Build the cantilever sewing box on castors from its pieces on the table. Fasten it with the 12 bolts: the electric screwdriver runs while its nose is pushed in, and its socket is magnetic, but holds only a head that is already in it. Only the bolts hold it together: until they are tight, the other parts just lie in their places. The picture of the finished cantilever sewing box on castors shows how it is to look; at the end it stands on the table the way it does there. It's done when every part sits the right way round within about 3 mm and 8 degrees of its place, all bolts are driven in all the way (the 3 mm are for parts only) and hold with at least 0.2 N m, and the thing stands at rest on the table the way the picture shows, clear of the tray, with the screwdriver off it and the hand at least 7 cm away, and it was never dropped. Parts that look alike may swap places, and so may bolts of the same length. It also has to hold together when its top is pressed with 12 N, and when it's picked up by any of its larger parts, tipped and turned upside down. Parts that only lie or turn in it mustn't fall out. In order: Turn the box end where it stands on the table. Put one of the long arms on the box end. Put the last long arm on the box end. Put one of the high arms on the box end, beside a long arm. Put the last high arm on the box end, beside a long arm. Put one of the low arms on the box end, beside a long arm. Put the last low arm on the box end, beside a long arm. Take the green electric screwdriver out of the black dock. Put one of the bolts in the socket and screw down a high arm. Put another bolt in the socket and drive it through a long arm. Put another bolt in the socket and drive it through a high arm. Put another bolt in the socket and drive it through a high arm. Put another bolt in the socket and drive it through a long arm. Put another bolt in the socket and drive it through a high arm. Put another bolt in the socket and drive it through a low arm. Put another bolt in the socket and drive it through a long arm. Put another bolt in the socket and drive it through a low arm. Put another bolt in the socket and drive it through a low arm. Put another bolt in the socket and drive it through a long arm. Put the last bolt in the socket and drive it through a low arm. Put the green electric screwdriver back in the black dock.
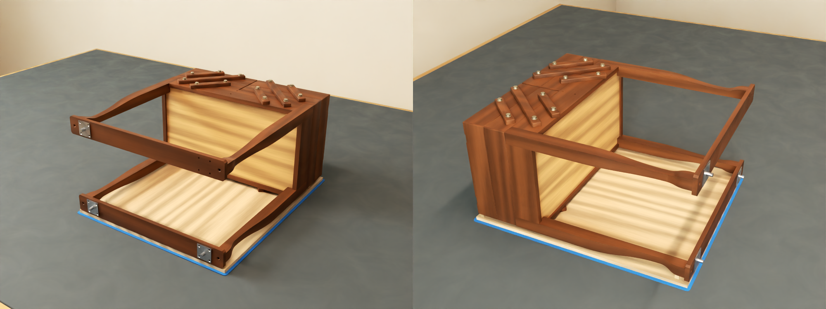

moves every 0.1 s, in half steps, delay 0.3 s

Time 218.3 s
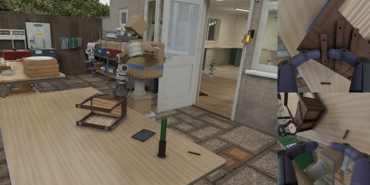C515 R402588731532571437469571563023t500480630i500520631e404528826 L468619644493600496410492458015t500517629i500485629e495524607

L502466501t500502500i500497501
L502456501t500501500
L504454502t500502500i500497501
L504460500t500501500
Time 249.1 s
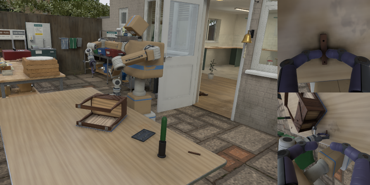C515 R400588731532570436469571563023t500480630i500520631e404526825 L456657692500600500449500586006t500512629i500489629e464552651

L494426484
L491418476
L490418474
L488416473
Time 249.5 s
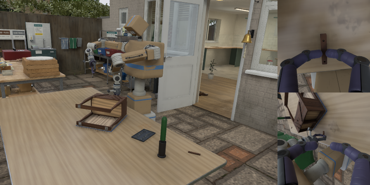C515 R400588731532570436469571563023t500480630i500520631e404526825 L455645691500600500449500586006t500512630i500489630e463543647

L488414473
L487416475
L487416476
L489420475
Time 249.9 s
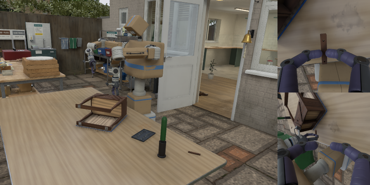C515 R400588731532570436469571563023t500480630i500520631e404526825 L452628686500600500449500586006t500512630i500489630e465529641

L491422472t500493495e523440482
L484442458e527442479
L473468439
L468488426
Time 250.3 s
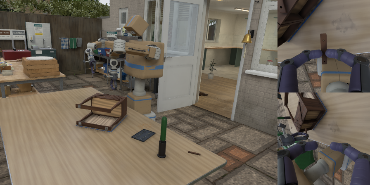C515 R400588731532570436469571563023t500480630i500520631e404526825 L450613681500600500449500586006t500512630i500489630e468520637

L469496422
L470500421502500501500
L469500422503500503500
L468502420505500504500
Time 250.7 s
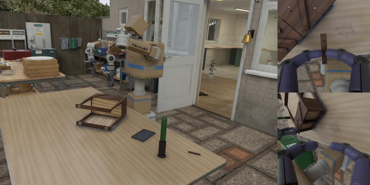C515 R400588731532570436469571563023t500480630i500520631e404526825 L443605668500600500449500586006t500512630i500489630e475512629

L468504420508500506500
L474520431508500506500
L481538450506500505500
L492542474
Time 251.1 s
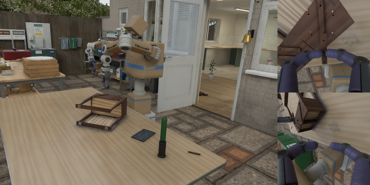C515 R400588731532570436469571563023t500480630i500520631e404526826 L436606652499600503449497586006t500512630i500489630e480514622

L498534490
L503518499
L504506502
hold
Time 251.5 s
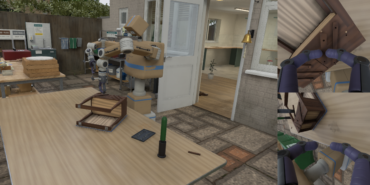C515 R400588731532570436469571563023t500480630i500520631e404526826 L432613643497600508449492586006t500512630i500489630e481520619

hold
hold
hold
hold
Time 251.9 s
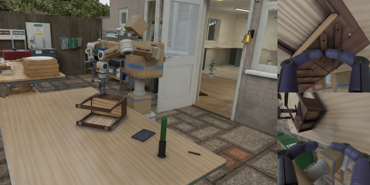C515 R400588731532570436469571563023t500480630i500520631e404526826 L432615643496600507449492586006t500512630i500489630e480520619

Lt500492494
L504500500501498503500
L504504500500498504500
L504506500498498504500i500511494
L504508502498498504500
L504506502498500504500
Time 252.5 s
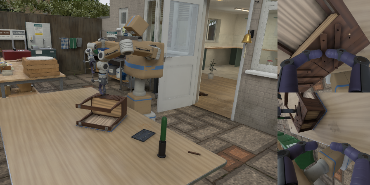C515 R400588731532570436469571563023t500480630i500520631e404526826 L433616643495600507448491585006t500512630i500489630e481521619

L502504501
L502502501
Lt500493495
L502500501
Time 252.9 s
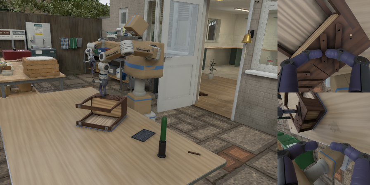C515 R400588731532570436469571563023t500480630i500520631e404526826 L433618643493600506448491585006t500511630i500489630e481522618

L503502499
L504504500
L504504500
hold
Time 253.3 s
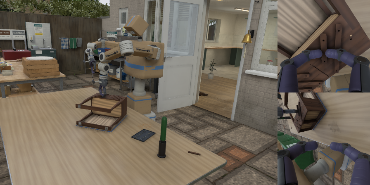C515 R400588731532570436469571563023t500480630i500520631e404526826 L432618644493600506448491585006t500511630i500489630e481522618

hold
hold
hold
hold
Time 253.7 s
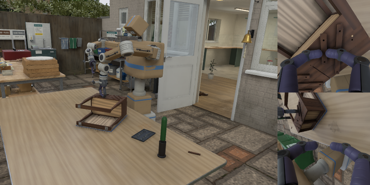C515 R400588731532570436469571563023t500480630i500520631e404526826 L432619643493600506448491585006t500512630i500489630e481523618

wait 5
Lt500496497i500506497
Lt500499500i500501500
Lt500502500i500498500
Lt500504500i500496500
Lt500505500i500495500
Lt500504500
Lt500503500
hold
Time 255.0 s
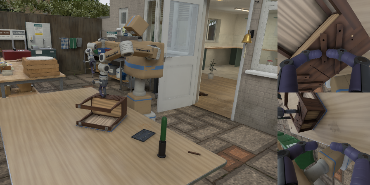C515 R400588731532570436469571563023t500480630i500520631e404526826 L433619644493600506448491585011t500514630i500487629e481523618

L502492501
L502480501
L500466500t500501501i500498501
L502456501t500501500i500497501
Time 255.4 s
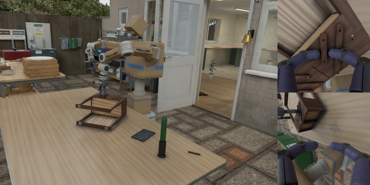C515 R400588731532570436469571563023t500480630i500520631e404526826 L433619644493600506448491585017t500518630i500484630e481523618

L502454501t500502500i500497501
L504460502
L503470499
Li500499500
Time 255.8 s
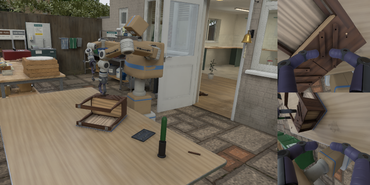C515 R400588731532570436469571563023t500480630i500520631e404526826 L432611644493600506448491585020t500519630i500482630e482518618

L503494499
hold
hold
hold
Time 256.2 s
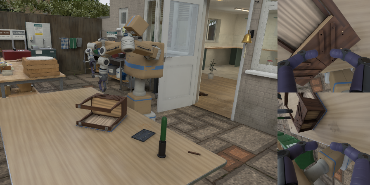C515 R400588731532570436469571563023t500480630i500520631e404526826 L432608644493600506448491585023t500520630i500481631e483516618

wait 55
L504494502504500502500
L507488503509500504500
L511478505516500507500
L515472505524500511500
L516468507527502512500
L516466509531502514500
